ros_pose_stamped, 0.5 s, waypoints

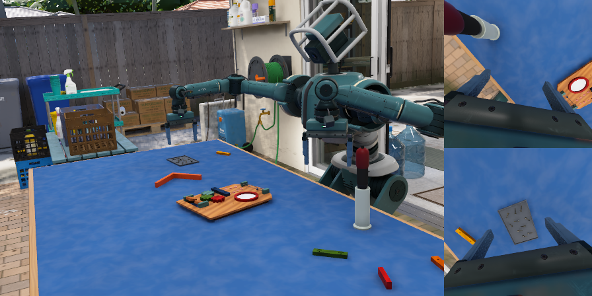R 510 -438 110, 0 0 -100, 100 -1 0, 109. L 330 376 162, 0 0 -100, 70 -71 0, 110. Base. Camera 1078 1418 520, -37 -90 -23, -92 39 -7
right_pose: {position: {x: 0.5105, y: -0.4380, z: 0.1100}, orientation: {x: 0.710, y: 0.704, z: -0.002, w: 0.000}}
right_gripper: {position: 0.1086}
left_pose: {position: {x: 0.3300, y: 0.3762, z: 0.1621}, orientation: {x: 0.925, y: 0.381, z: -0.001, w: 0.002}}
left_gripper: {position: 0.1100}
base: {forward: 0.0000, left: 0.0000, turn_left: 0.000}

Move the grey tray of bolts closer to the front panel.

right_pose: {position: {x: 0.5072, y: -0.4813, z: 0.0858}, orientation: {x: 0.661, y: 0.750, z: -0.003, w: 0.001}}
left_pose: {position: {x: 0.3303, y: 0.3762, z: 0.1616}, orientation: {x: 0.924, y: 0.382, z: -0.002, w: 0.005}}
base: {forward: -0.0005, left: -0.0003, turn_left: 0.000}
